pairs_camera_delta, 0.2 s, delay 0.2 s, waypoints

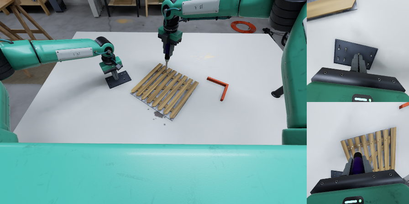R 80 -274 664, 1 52 85, 76 55 -34, 29. L -232 -155 751, 0 51 86, -85 46 -27, 2. Base. Camera 603, 0 -52 -86

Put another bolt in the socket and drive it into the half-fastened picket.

R: position x=+1 y=+0 z=-1 rotation rx=+0.0 ry=-0.1 rz=-0.2 grip=-29 | L: position x=+30 y=+9 z=-5 rotation rx=+0.4 ry=+8.0 rz=-8.6 grip=-2 | base forward=+0 left=+0 turn_left=+0.1
